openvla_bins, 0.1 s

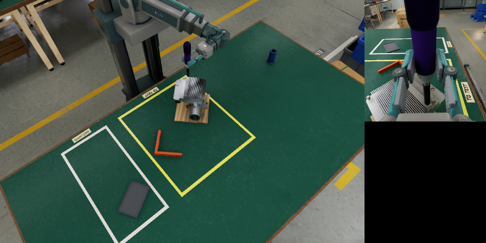R 25 -286 1279, -76 56 -32, -64 -63 44, 28. Base. Camera 1185, -5 -55 -84

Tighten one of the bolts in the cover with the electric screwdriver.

128 129 128 128 129 128 0 128 128 128
